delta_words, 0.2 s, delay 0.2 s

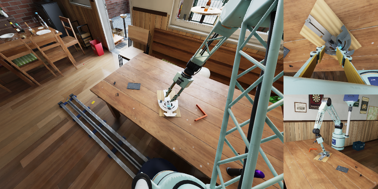R 261 716 504, -33 92 -19, 57 3 -82, 53. Base. Head 34 53. Camera 1576, 0 80 60, 100 0 0

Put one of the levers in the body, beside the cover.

R left 46 down 10 away 19 tipnear 5 ccw 28 tipleft 3 open 1 B500500500
